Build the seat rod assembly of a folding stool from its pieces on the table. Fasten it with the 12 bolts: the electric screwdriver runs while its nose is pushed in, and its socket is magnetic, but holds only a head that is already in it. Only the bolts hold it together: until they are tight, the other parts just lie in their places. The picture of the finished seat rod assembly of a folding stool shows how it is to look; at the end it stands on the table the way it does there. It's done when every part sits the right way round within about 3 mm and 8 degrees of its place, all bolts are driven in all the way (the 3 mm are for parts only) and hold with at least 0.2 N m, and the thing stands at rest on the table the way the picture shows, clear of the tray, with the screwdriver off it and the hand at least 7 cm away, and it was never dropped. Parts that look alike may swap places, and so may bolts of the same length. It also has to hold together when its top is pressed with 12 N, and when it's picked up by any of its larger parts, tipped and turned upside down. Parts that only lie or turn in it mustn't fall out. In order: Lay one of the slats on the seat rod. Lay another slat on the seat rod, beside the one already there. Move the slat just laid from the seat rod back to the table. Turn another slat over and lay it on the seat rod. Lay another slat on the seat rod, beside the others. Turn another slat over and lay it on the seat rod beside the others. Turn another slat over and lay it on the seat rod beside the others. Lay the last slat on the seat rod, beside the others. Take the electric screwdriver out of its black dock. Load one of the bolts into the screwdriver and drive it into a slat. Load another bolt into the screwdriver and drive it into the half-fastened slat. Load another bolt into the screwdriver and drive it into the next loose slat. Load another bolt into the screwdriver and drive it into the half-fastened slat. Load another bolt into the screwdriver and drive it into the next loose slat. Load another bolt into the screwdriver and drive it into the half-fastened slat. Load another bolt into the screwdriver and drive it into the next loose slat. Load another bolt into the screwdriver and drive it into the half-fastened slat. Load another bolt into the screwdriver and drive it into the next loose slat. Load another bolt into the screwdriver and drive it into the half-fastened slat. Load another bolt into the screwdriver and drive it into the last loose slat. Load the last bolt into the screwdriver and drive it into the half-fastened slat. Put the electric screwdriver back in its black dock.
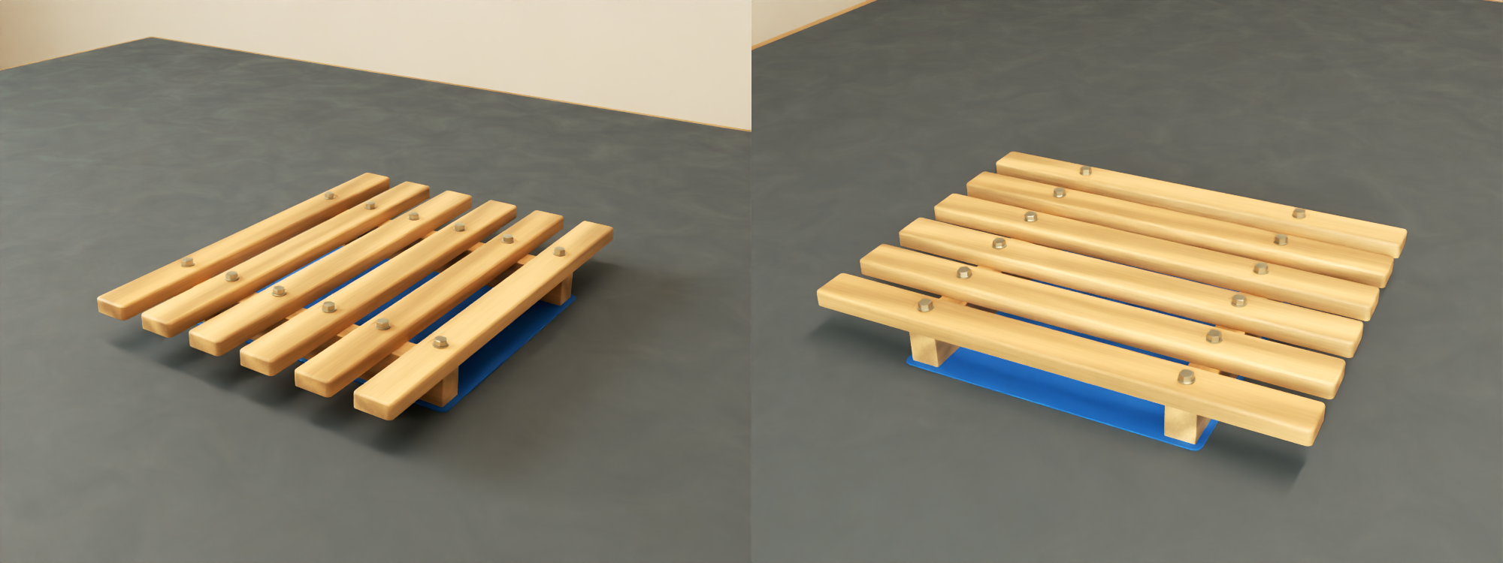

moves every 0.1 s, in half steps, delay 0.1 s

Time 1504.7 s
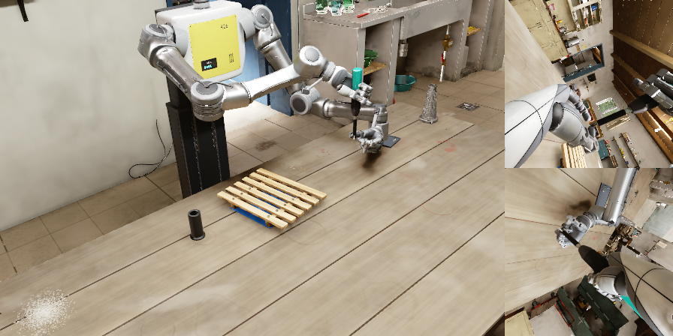C530 R583636582562532429554548569000t525583620i525578591m506549578r488546576e456623577 L575677594413472460458501591005t517465622i519434624m507452573r489455568e542676697

Lm500500502
Lm500500502
Lm500500502r500500501
hold
Lm500500502
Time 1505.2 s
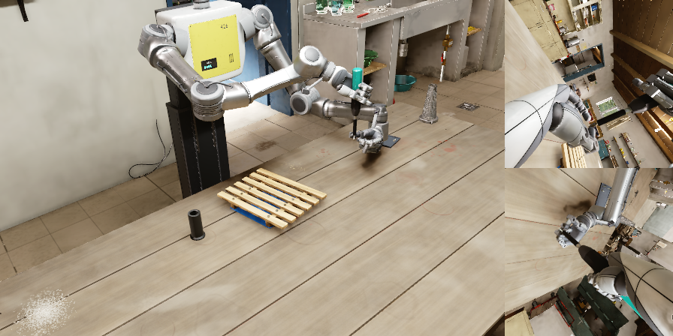C530 R583636582562532429554548569000t525583620i525578591m506549578r488546576e456623577 L575677594413472460458501591005t517465622i519434624m507453578r489457571e542676697

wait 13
L499498502
R489494498 L513502509
R481492493 L529506518t500498500i500502500
R470492490 L545512534507498493500t500499500i500501500
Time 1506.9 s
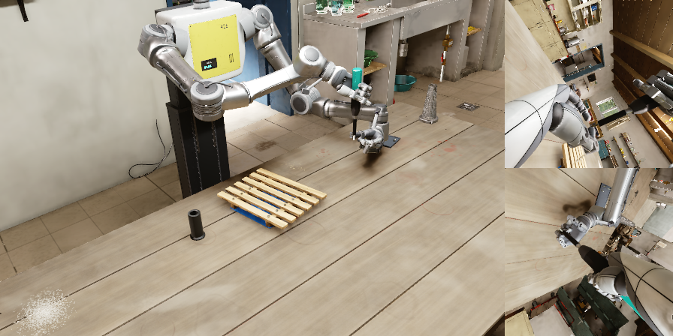C530 R582635581562532429554548569000t525583620i525578591m506549578r488546576e456623577 L577677595413472460458501591005t517465622i519434624m507453580r489457571e543676697

R460492488500498500500 L553516546514496483500t500496499i500504499m500500499r500500499
R449496491500496500500 L548512555519494474500t501493498i501507497m500500497r500500497
R441502493502494501500 L539508554523494472500t501490497i502510496m500500496
R435510494502492501500 L531506551524494470500t501492497i502508496m500500496r500500497
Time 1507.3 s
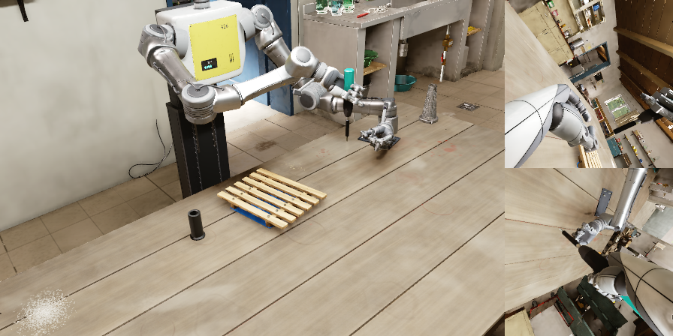C530 R576635579563532429554548569000t525583620i525578591m506549578r488546576e448623572 L587681603412482456456499590002t518462622i519436623m507453580r489457571e550673703

R432514494502490501500 L530504550524494470500t500494498i501506498m500500497r500500497
R431516496502490501500 L530506550522494469500t499505502i499495503m500500502r500500503
R433516497502492501500 L527508551522494469500m500500505
R433516497502492501500 L529506552523494472500
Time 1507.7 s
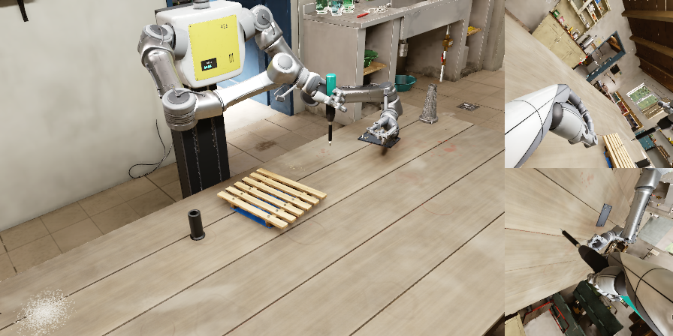C530 R561638578568532434548548573000t525583620i525578591m506549578r488546576e434625567 L596685615414514451450493586000t519456620i520443621m507453575r489457567e554673715

R433516497500492500500 L530504550523494472500
R431514496500490500500 L528506549523494472500
R431514496502490501500 L526506548522496469500
R431514496502492501500 L525506547524496470500
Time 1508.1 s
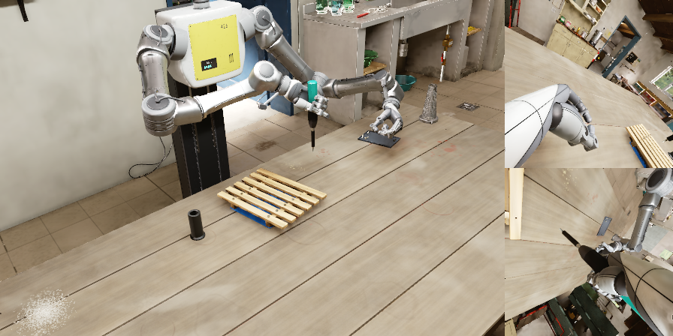C530 R547642578573531439543548576000t525583620i525578591m506549578r488546576e418627564 L604688627422540452444490582000t518461622i519438624m507453580r489457571e557672725

R433514497502492501500 L527504546523494472500
R434516496502490501500 L529508547521494471500
R434516496502490501500 L530508546522494469500
R434516496501492503500 L528508544524494470500
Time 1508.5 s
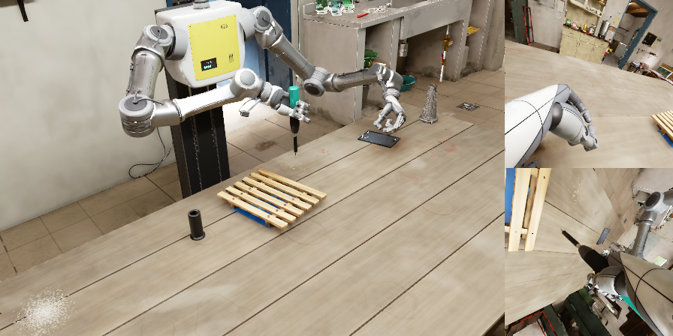C530 R533645577577532444538548579000t525583620i525578591m506549578r488546576e402626562 L612690638436564458438489578000t518461622i519438624m507453580r489457571e560670735

R433518497501492503500 L527510546524494470500
R433518497502490501500 L526510545523494472500
R431518496502490501500 L527512543523494472500
R432516494500492500500 L528510544524496470500
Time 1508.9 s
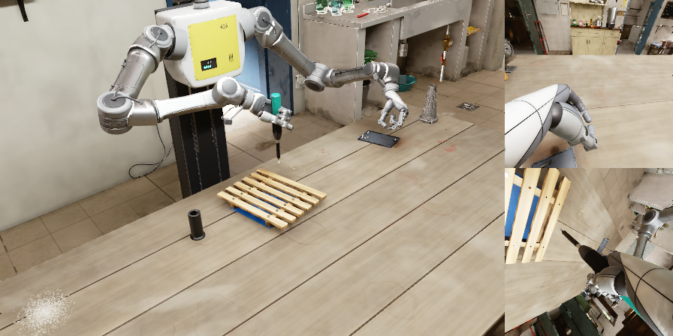C530 R519650577580532450532548582000t525583620i525578591m506549578r488546576e385622563 L619693648454583468432490573000t518461622i519438624m507453580r489457571e561668742

R433518497500492500500 L527512546524496470500
R442524498502492501500 L528512549522494469500
R455528500502492501500 L528512549521494471500
R472532499 L527514546523494472500
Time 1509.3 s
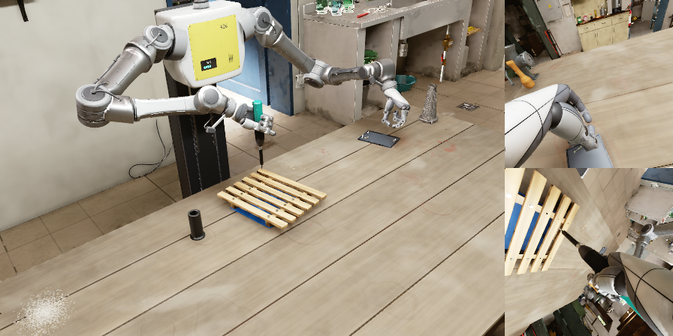C530 R505654576583532455527548584000t525583620i525578591m506549578r488546576e371616566 L627696659475595482427493569000t518461622i519438624m507453580r489457571e561666748

R484532499 L527518543523494472500
R494530501 L522534536520494477500
R499526502 L516544527514496483500
R499522502 L506544513508498488500
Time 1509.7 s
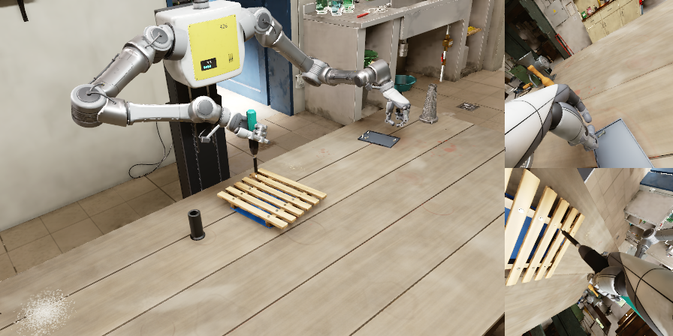C530 R501661576584532456526548584000t525583620i525578591m506549578r488546576e367618568 L634700669494600497424497564000t518461622i519438624m507453580r489457571e560666752

R496516502 L498534506503500495500
R498506503 L496520502
hold
R499498502
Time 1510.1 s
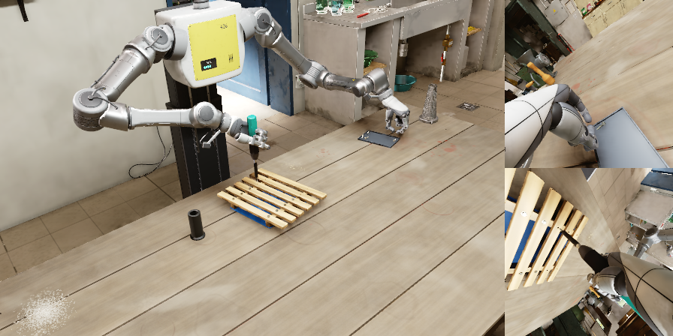C530 R501666576584532456526548584000t525583620i525578591m506549578r488546576e367621568 L635708671499600501423498564000t518461622i519438624m507453580r489457571e557669752

hold
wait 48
R499500502
R499504502
R499504502
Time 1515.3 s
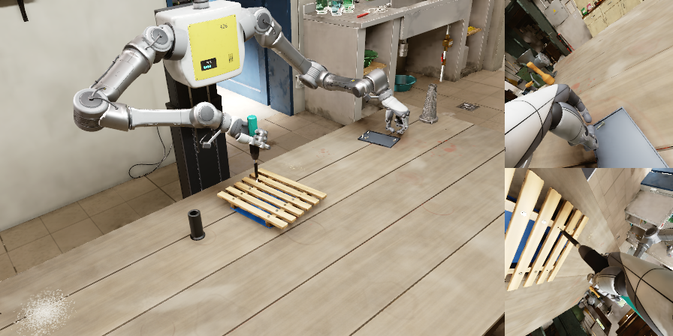C530 R501666576584532456526548584000t525583620i525578591m506549578r488546576e367622568 L635708671499600501423498564000t518461622i519438624m507453580r489457571e557669752

R499502502
R499502502
R499502502
hold
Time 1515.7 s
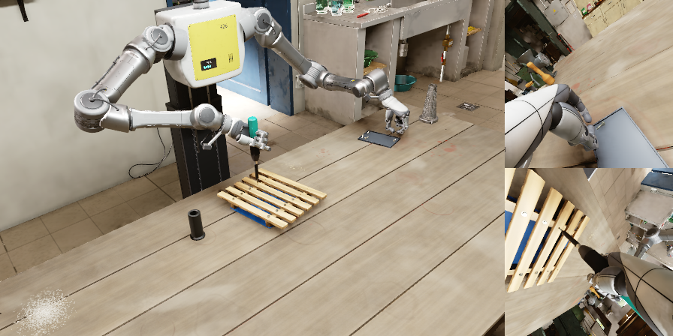C530 R502667576584532456526548584000t525583620i525578591m506549578r488546576e368623569 L635708671499600501423498564000t518461622i519438624m507453580r489457571e557669752

R497500501
hold
R498500503
hold
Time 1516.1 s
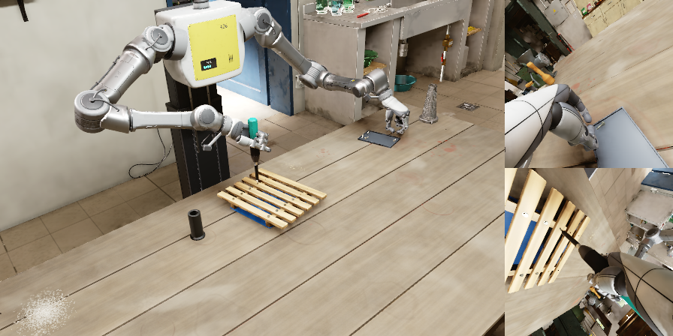C530 R502668576584532456526548584000t525583620i525578591m506549578r488546576e368623569 L635708671499600501423498564000t518461622i519438624m507453580r489457571e557669752

R498498503
hold
R497498505
hold
R495498504
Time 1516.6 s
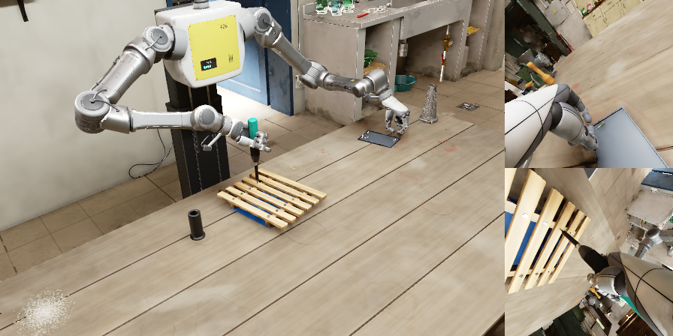C530 R502668576584532456526548584000t525583620i525578591m506549578r488546576e368624569 L635708671499600501423498564000t518461622i519438624m507453580r489457571e557669752

hold
R495498504
hold
R499498502
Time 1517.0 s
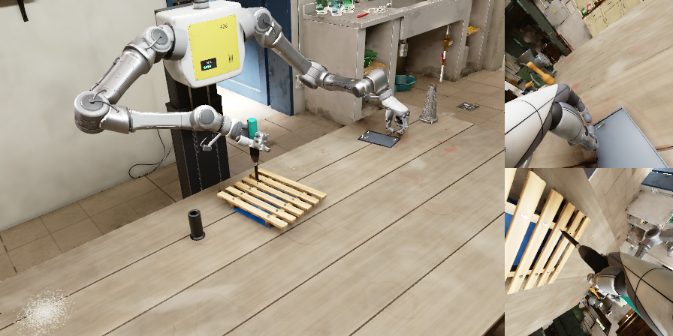C530 R501668576584532456526548584000t525583620i525578591m506549578r488546576e367624569 L635708671499600501423498564000t518461622i519438624m507453580r489457571e557669752

hold
R500500500
hold
hold
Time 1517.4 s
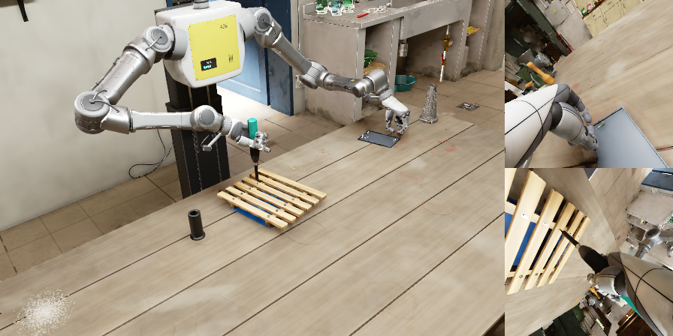C530 R502669576584532456526548584000t525583620i525578591m506549578r488546576e367624569 L635708671499600501423498564000t518461622i519438624m507453580r489457571e557669752

hold
hold
hold
hold
hold
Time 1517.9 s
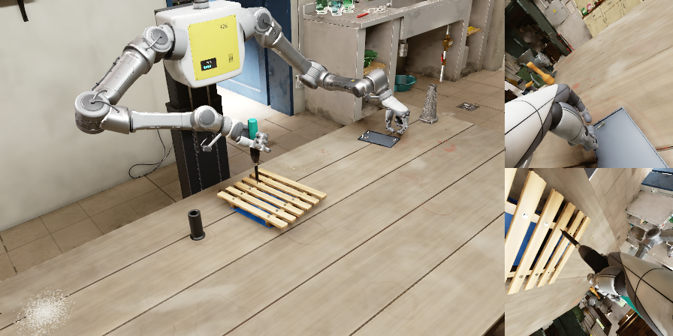C530 R502669576584532456526548584000t525583620i525578591m506549578r488546576e368624569 L635708671499600501423498564000t518461622i519438624m507453580r489457571e557669752

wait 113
R499500502
R499502502
R498504503
R498504503
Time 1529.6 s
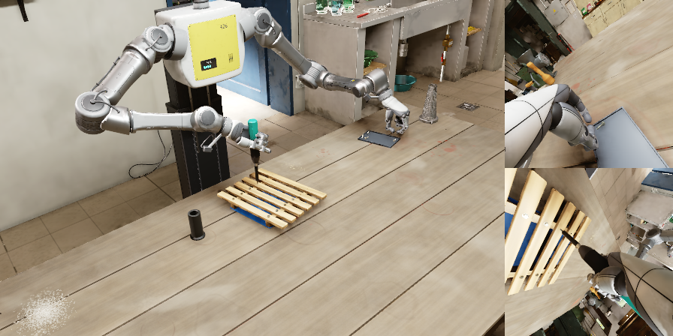C530 R502669576584532456526548584000t525583620i525578591m506549578r488546576e368624569 L635708671499600501423498564000t518461622i519438624m507453580r489457571e557669752

R498504503
R496504502
R499506502
R500508500
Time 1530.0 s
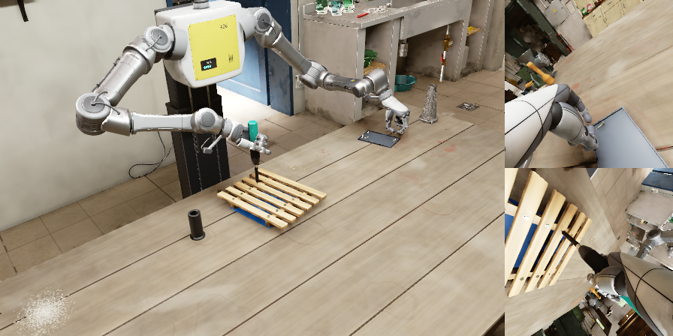C530 R502671576584532456526548584000t525583620i525578591m506549578r488546576e368625570 L635708671499600501423498564000t518461622i519438624m507453580r489457571e557669752

R500506500
R500508500
hold
R497506501
